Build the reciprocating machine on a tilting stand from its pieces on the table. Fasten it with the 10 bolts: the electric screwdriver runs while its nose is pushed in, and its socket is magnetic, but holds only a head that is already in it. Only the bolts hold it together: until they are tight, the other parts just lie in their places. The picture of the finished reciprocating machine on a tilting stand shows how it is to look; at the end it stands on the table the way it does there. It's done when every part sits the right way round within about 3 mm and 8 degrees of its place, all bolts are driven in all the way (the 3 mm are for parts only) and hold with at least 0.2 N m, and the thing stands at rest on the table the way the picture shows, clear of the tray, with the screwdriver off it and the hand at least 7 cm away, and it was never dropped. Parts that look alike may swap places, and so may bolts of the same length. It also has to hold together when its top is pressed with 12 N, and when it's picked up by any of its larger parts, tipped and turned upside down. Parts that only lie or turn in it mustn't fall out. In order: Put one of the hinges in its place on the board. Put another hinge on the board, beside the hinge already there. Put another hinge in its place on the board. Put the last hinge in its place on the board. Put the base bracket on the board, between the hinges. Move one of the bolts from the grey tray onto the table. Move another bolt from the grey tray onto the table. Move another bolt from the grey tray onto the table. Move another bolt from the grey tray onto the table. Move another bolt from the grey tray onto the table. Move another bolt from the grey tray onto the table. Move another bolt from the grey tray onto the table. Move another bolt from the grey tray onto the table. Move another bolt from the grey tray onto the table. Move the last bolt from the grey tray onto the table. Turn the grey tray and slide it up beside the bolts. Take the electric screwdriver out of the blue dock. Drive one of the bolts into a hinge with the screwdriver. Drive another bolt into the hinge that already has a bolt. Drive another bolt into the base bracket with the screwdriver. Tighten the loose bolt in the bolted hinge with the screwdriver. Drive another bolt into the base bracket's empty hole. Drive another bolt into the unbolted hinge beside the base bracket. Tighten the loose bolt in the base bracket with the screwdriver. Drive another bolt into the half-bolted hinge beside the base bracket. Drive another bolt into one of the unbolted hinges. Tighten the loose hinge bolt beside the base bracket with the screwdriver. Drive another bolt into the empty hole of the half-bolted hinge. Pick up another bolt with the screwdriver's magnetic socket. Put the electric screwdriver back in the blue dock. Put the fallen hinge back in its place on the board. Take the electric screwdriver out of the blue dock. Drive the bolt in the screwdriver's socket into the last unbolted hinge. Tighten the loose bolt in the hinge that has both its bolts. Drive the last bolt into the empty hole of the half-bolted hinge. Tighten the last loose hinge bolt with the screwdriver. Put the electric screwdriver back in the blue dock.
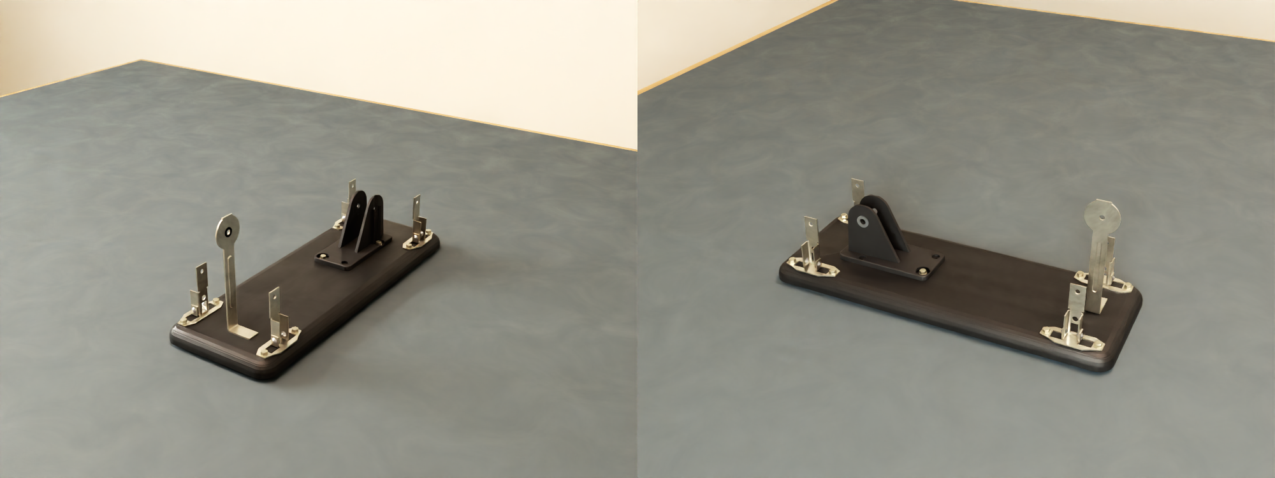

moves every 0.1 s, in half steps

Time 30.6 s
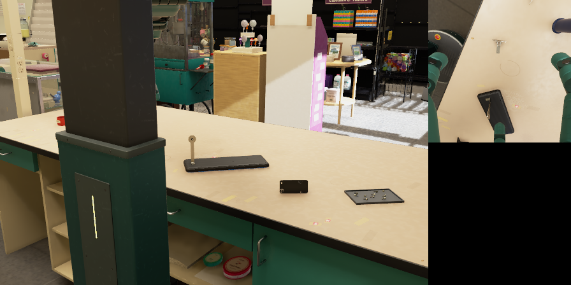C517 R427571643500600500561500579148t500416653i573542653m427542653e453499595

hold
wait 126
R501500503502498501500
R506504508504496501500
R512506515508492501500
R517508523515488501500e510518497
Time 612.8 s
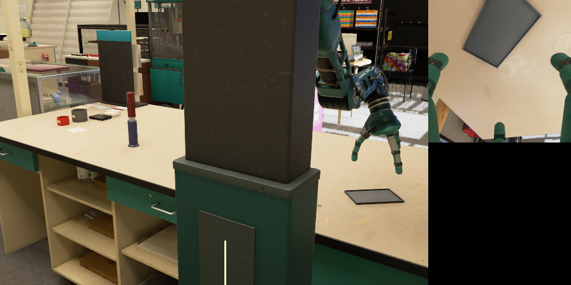C517 R629605561519597516483487598148t500416653i572542653m428542653e577546515

R500510500e500510500
R500528500e500526500
R500542500e500540500
R500544500e500546500
R500536500e500538500
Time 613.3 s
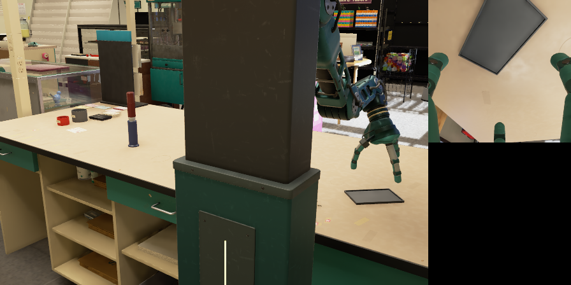C517 R629613561519597516483487598148t500416653i572542653m428542653e577553515

R500520500
hold
hold
hold
hold
hold
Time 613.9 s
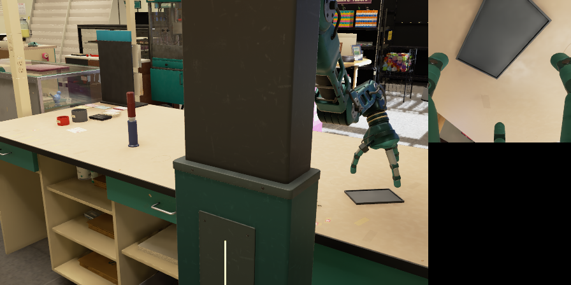C517 R629615561519597516483487598148t500416653i572542653m428542653e577555515

hold
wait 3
R500508500
R501520498
R501520498
hold
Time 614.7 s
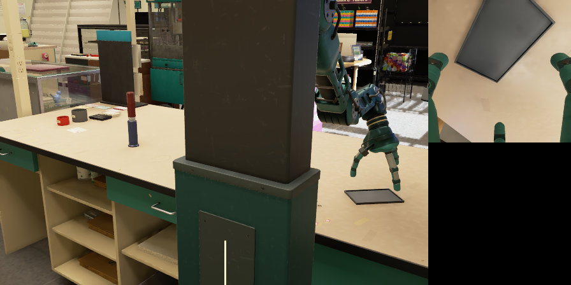C517 R629618561519597516483488598148t500416653i572542653m428542653e577555515

R500502500
hold
hold
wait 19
R500514500498498499500
R503532499
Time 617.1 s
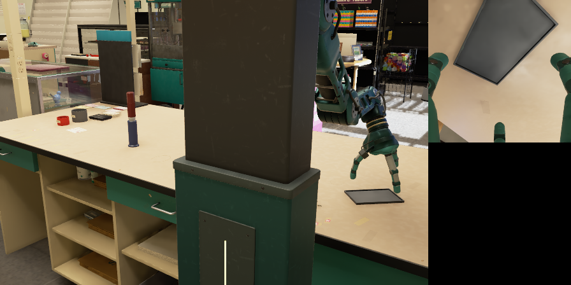C517 R629621561519597515482488598148t500416653i572542653m428542653e577555515

R504544499
R504546499e508496507
R503538499500498500500
R503528499
R500514500500498500500
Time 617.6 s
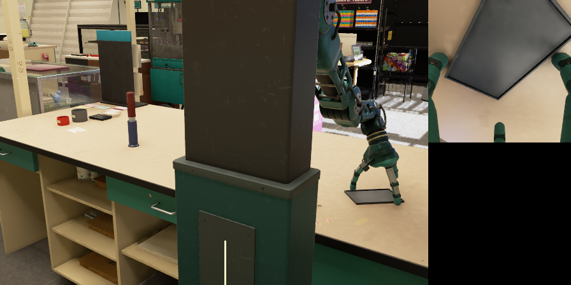C517 R630629561518597515481488597148t500416653i573542652m428542653e579553517

R496512501500496500500
R496512501500492500500t500501500
R496510501501490498500
R496510501501486498500
R494512500501480498500t500503501
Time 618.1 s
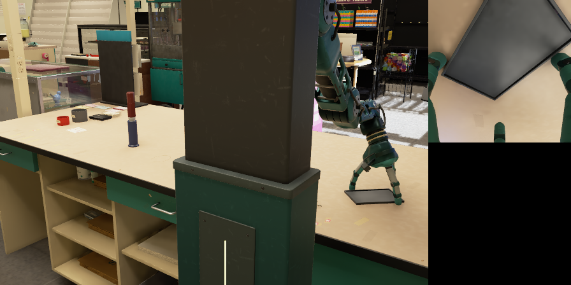C517 R629629561517597517473488596148t500414652i572542652m428542653e578554517

R492510504501474498500t500504501
R490512503498470499500
R490512503498466499500t500506502
R489510502499464497500
R487510502499462497500t500509503
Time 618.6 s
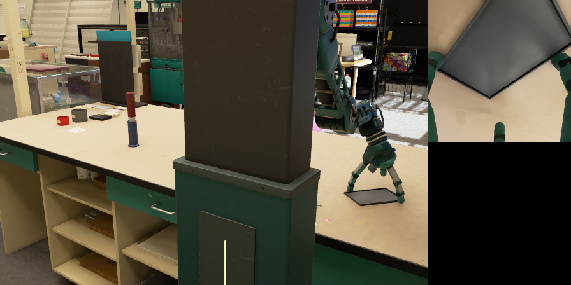C517 R627629563512597520453487588148t500412650i572542652m428542653e576558514

R487510502499462497500t500510504
R487510500499462497500t500512504
R487510500501460498500t500513504
R487510500501460498500t500514504
R487510500501460498500t500515505
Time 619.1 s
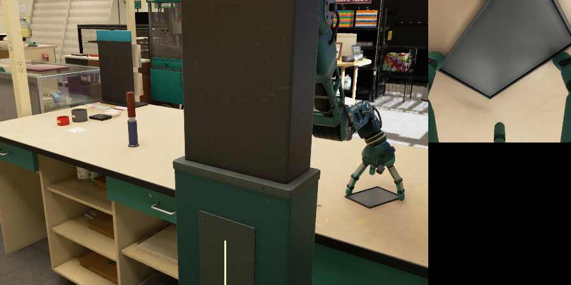C517 R624629564506597523428488568148t500413651i574543652m428542653e572563509

R487510502501460498500t500515505i497498502
R487510502501460498500t500515505
R487510502502462501500t500514505i495497503
R488510498502462501500t500514504i493496503
R488510498502462501500
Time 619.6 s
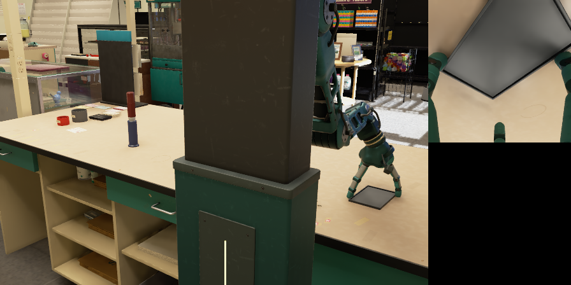C517 R622629564499597524411489543148t500416652i576544651m428542653e569567505

R488510498502462501500i492495503
R488510498502462501500i491495503
R489510496502462501500
R487510493501462503500i490494504
R487510493501462503500t500514503i489494504
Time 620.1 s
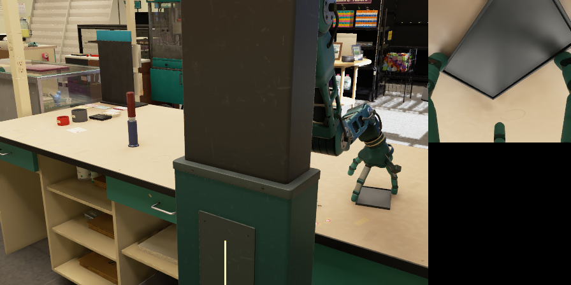C517 R619629563492597522402489515148t500416652i575543651m428542653e568570500

R487510495501464503500i489494504
R489510494501464503500i489493504
R490510492502462501500i488493504
R490510492502462501500
R490510492501464503500t500514504i488493505
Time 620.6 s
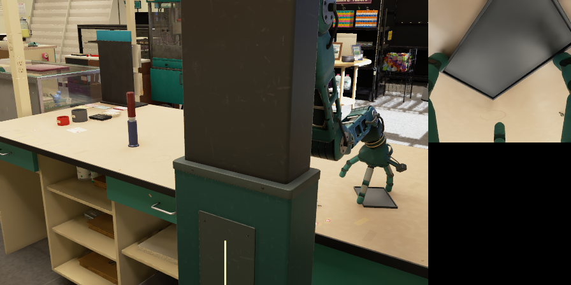C517 R616629562486597519402489486148t500417652i574543651m428542653e567572497

R492510493501468503500i488493505
R494510494501474503500i488493505
R494510494502478501500
Ri487493504
hold
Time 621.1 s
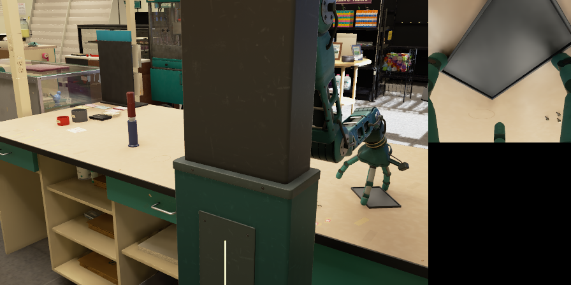C517 R615629561484597517404489473148t500416652i573542652m428542653e567573496

hold
hold
Rt500515505
Rt500516505
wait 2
R498510499501492503500i487493504
R498510499501494503500t500516504
R500508500502500501500
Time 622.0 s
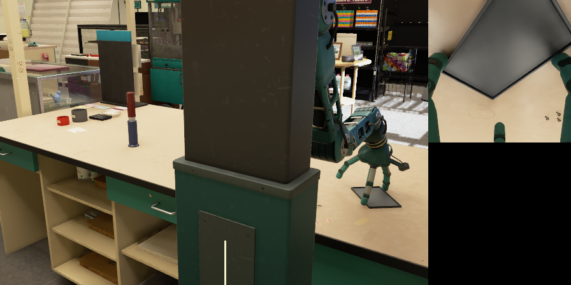C517 R616629561484597517404489473148t500417653i573542652m428542653e567572496

R499504502502506501500t500516504
R501494504501512503500i487492505
R499478502501512503500t500513503
R497456501
R496448499t500500499i502501500
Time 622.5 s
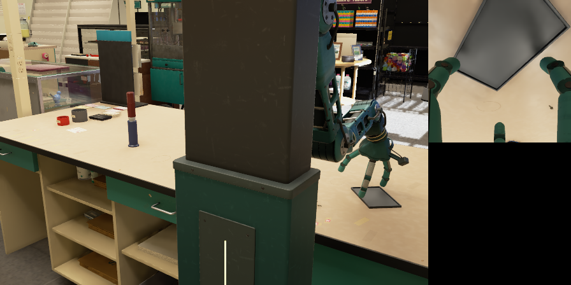C517 R616623562485597519402488482131t500431656i561535657m428542653e567572496

R500450500t500489497i509505497
R500466500t500487497i511506496
R500484500t500490498
hold
Rt500498499i502501499
hold
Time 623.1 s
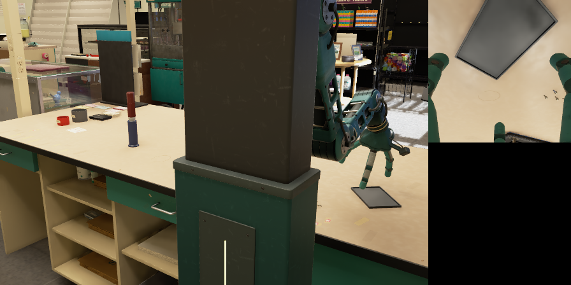C517 R616617562484597519403488481148t500417653i572541653m428542653e567572497

hold
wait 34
R502500501t500502500i499500500
R518500496497502497500t500507500i494497500m505497500
R541500491492504493500t500513500i490494500m510494500
R567500485488508487500t500511500i490494500
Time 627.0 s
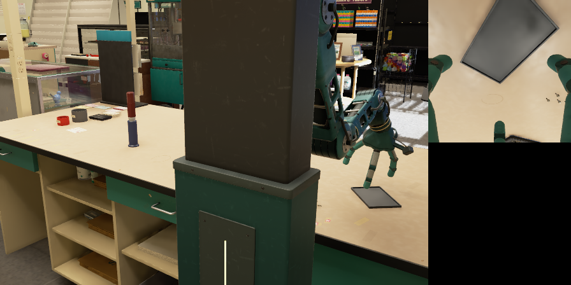C517 R618617561486597518402489482141t500422653i568539653m431540653e569571498

R588500480483512481500t500508500i491495500m509495500
R593502476481514481500t500505500i491495500m509495500
R590502479483512481500t500504500i491495500m509495500
R567508484486508485500t500505500i491495500m509495500
R539518491491504490500t500507500i497498500m508496500
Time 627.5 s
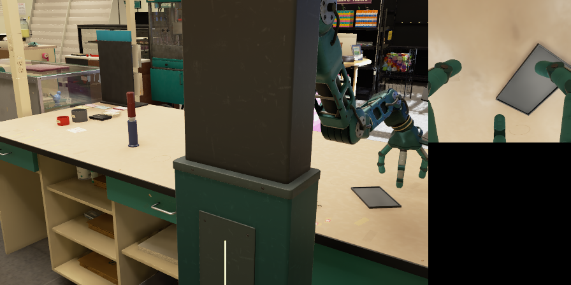C517 R643618555503600503400503493108t500435653i552530653m447531653e578563504

R517518495496502494500t500508500i496498500m503498500
R505508498t500508500i497498500m503498500
Rt500501500i492495499m506496499
Rt500510499i480489497m520489497
Rt500521498i469482493m531482493
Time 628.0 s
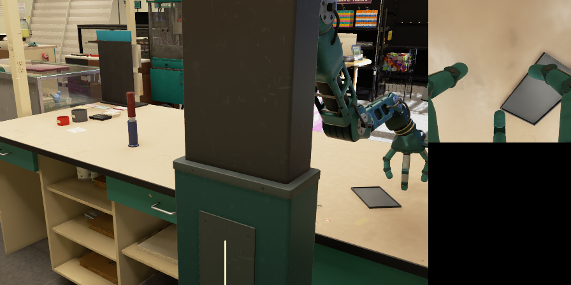C517 R645620554506600501400506494086t500444653i542524652m457525652e579562505

Rt500501500i506503501m495503501
hold
hold
Rm491505500
hold
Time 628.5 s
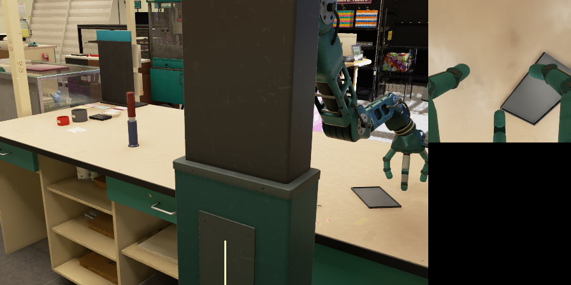C517 R645620554506600501400506494092t500445653i547527653m453527653e579562505

hold
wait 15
R500502500
R496516499500502500500
R495532496500506500500
R494544494500506500500
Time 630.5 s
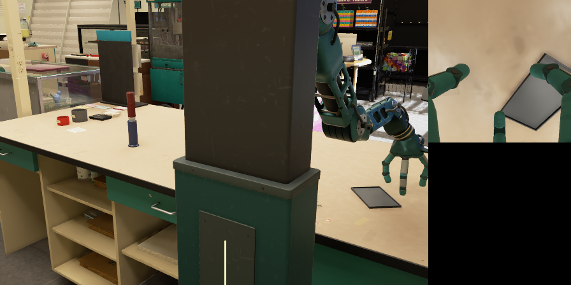C517 R644624554505600500400505496094t500445653i548528653m452528653e579563505

R493546495502504501500
R495540496
R498528499500502500500
R494516500
R485514499
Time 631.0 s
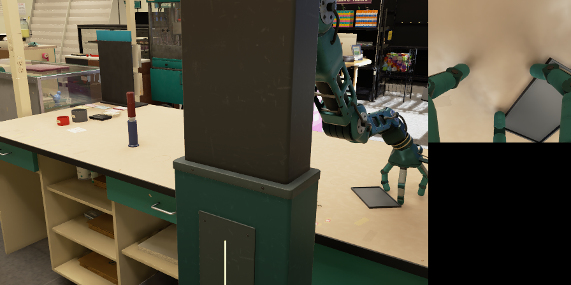C517 R644631553505600501400505498093t500445653i547527652m452528652e579562505

R477514500
R468514501
R458514500
R449514499500500500500i504502500
R443514499i506503500m496502500
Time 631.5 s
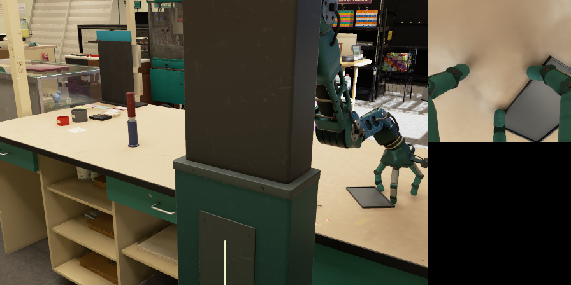C517 R637631554507600501400507498087t500445653i543525652m456525652e574566503

R441514498i507504500m494503500
R444514497i508505501m493504500
R446514498499498504500i509505501m492505500
R444514497i510506501m492505500
R443514499i511506501m491505501
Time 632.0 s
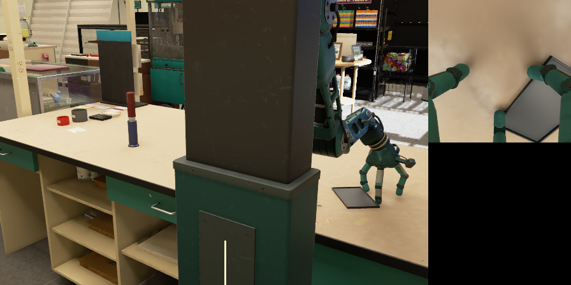C517 R626631554506600501400506497089t500445653i544526652m455526652e567571500

R443514499
R443514499i511506500m492505500
R446516498499498502500i510506500
R448516497i510506500m492504500
R461514497m493504500
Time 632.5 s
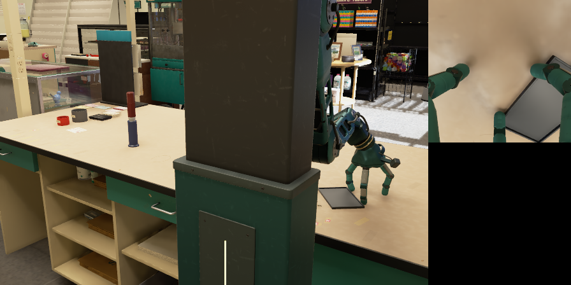C517 R615631554506600501400506496095t500445653i548528652m452528652e561574497

hold
hold
hold
Ri507504500m495503500
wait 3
R491512497i506504500m496502500
R499502496
R506486496
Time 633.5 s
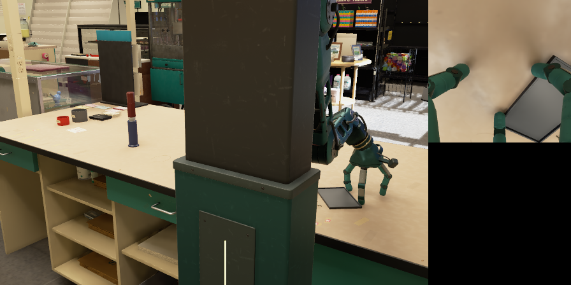C517 R615631554505600501400505496097t500445653i550529653m450529653e560574496

R505462498i505503500
R504444499i498499500m502499500
R503448499i494497500m504498500
R502462501
R502480501i496498500
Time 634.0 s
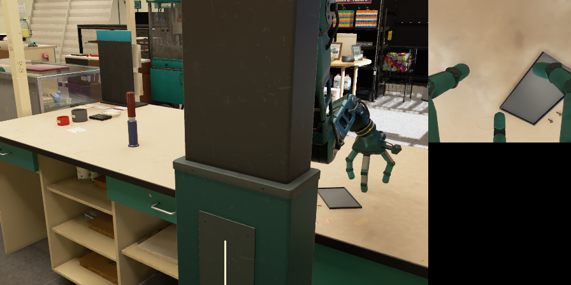C517 R616620553505600501400505496097t500445653i550529652m451529653e561574497

hold
R500500500
hold
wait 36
R500494500
R500482500e501482498
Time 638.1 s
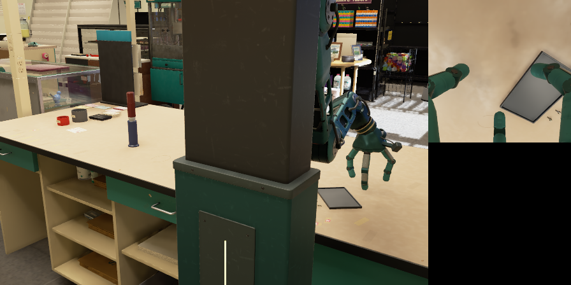C517 R616619554505600500400505496095t500445653i549528653m451528653e561573497

R500468500e499464497
R500456500e499450497
R498446499e499444497
R500438500e501436498
R500436500e499428497
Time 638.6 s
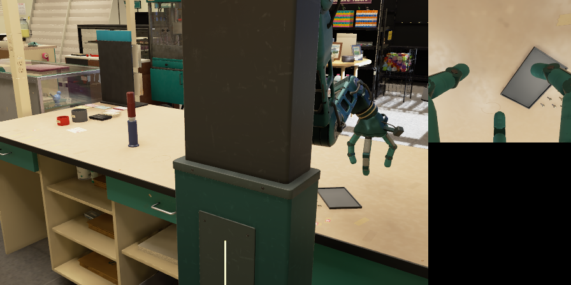C517 R616606554505600500400505496095t500445653i549528653m451528653e562562497

R500438500e499424497
R500444500e498422495
R500454500e496426494
R500466500e496436492
R500482500e496452492
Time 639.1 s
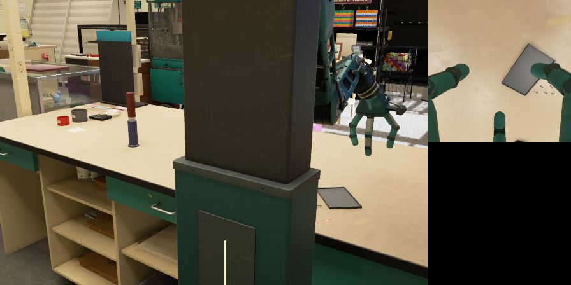C517 R616592554505600500400505496095t500445653i548528653m451528653e562549498

hold
hold
hold
hold
R500498500
hold
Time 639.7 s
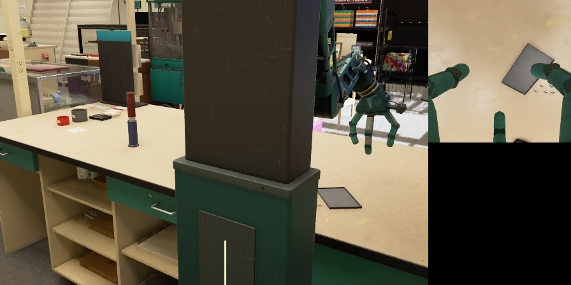C517 R616591554505600501400505496095t500445653i548528653m451528653e561546497

hold
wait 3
R498502499500502500500t500495500i503502500m497502500
R488508498502508501500t500489500i508505500m492505500
R473518497502518501500t500485500i513507500m487507500
R459530496500526500500t500485500i515509500m485509500
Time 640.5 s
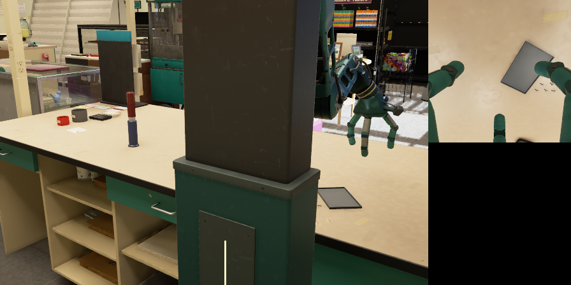C517 R613593553505600501400505502112t500435653i555532653m444532653e560547497

R448538497499532502500t500484500i516509500m484509500
R446540496501536503500t500486500i513507500m488507500
R446540496501538503500
R444540495501536503500
R444540495501536503500
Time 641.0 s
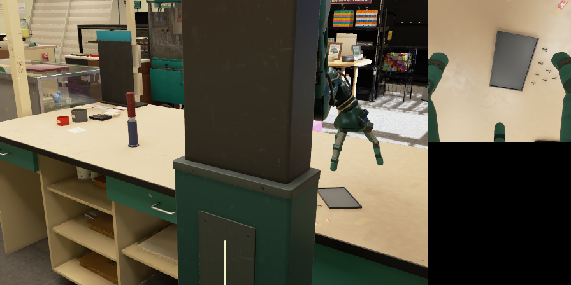C517 R600603552504600500405504531148t500416653i573542653m427542653e555548497

R445542493499536502500
R444542495499536502500
R444542495501538503500
R446540496501538503500
R446538496501536503500
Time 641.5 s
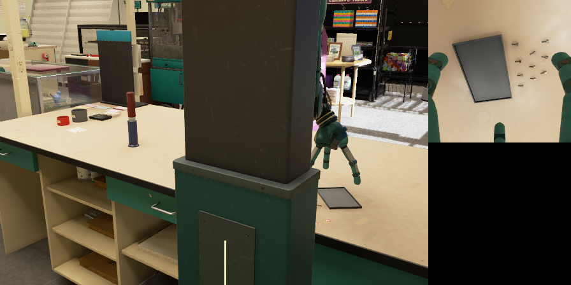C517 R584615550503600500423502564148t500416653i573542653m427542653e551547499

R446538496501536503500
R446538496501534503500
R453536496501530503500
R467534497501522503500
R484530498501514503500
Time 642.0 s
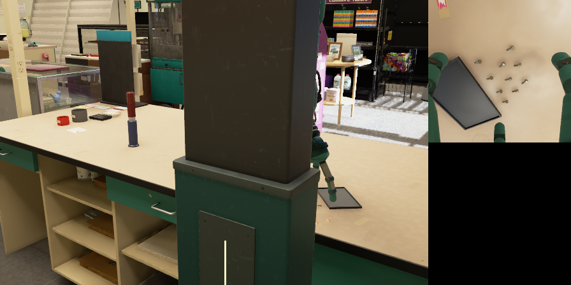C517 R571625549501600500445501583148t500416653i573542653m427542653e549546502

R494516500
hold
R500500500
hold
hold
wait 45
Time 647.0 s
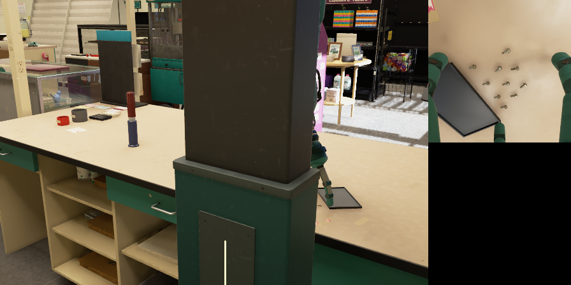C517 R570628549501600501447500585148t500416653i573542653m427542653e549545503

R500498500500506500500
R500494500500514500500
R502490501500522500500
R502486501500530500500
R501486498504528501500
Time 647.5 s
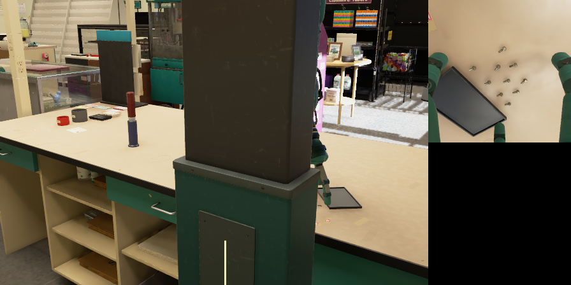C517 R570626549501600500458500591148t500416653i573542653m427542653e550545505

R501488498511520500500
R501490498515514499500
R499492497515512499500
R501492498515514499500
R501492498515516499500
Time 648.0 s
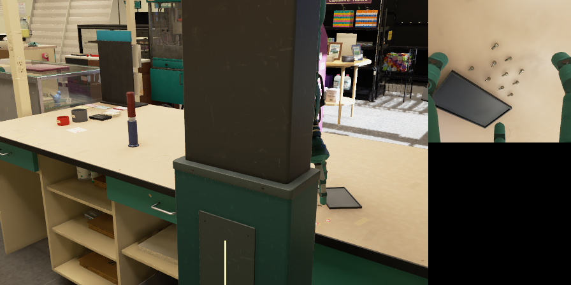C517 R570623549502599513475488596148t500416653i573542653m427542653e550549496

R501492498513516498500
R499494497513514498500
R501494498513516500500
R501494498512518502500
R501494498510518501500
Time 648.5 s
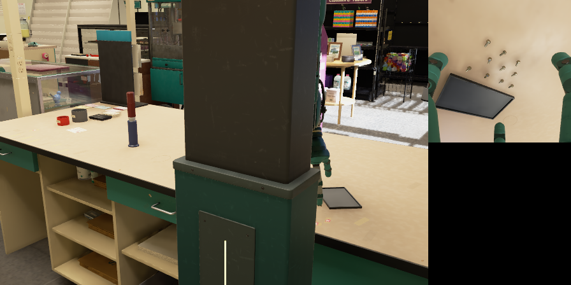C517 R571621549505597523488478597148t500416653i573542653m427542653e549551489

R500496500510518501500
R500498500508520503500
R501498498506520502500
R501498498505520504500
R500500500505520504500
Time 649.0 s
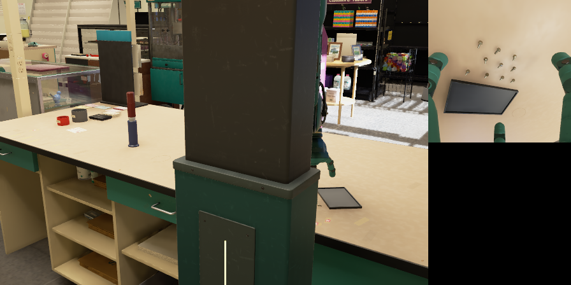C517 R571620549508595529506471595148t500416653i573542653m427542653e548552486

R502500501505520504500
R500500500503520503500
R500500500502522505500
R501500498502522505500
R501500498502520505500
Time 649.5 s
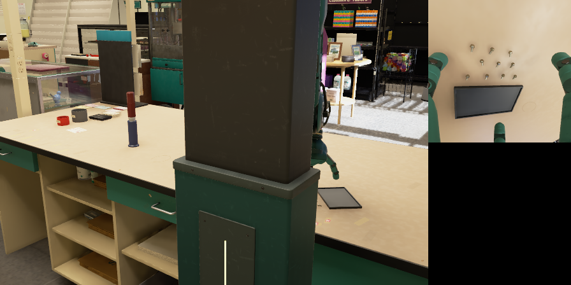C517 R571620549510595530526468591148t500416653i573542653m427542653e549552485

R500500500502520505500
R500500500502522505500
R500500500501522504500
R500500500500520506500
R502500501500520506500
